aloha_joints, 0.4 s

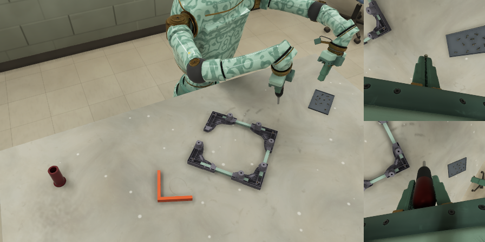R joints 105 30 -67 76 147 -123 74, 576 -124 286, -7 37 -92, -33 87 38, 32. L joints 100 29 -72 75 129 -112 73, 616 135 212, 5 -29 -96, 17 95 -27, 2. Torso joints 229. Base. Camera 1022 -974 1086, -51 42 -75, 63 77 0
[1.737, 0.508, -1.250, 1.315, 2.245, -1.949, 1.281, 0.01, 1.827, 0.516, -1.173, 1.326, 2.566, -2.155, 1.289, 0.29, 0.229, 0.000, 0.000, 0.000]

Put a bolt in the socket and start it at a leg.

[1.837, 0.566, -1.282, 1.430, 2.349, -1.768, 1.839, 0.00, 1.755, 0.486, -1.118, 1.332, 2.496, -2.116, 1.275, 0.00, 0.228, 0.000, 0.000, 0.000]
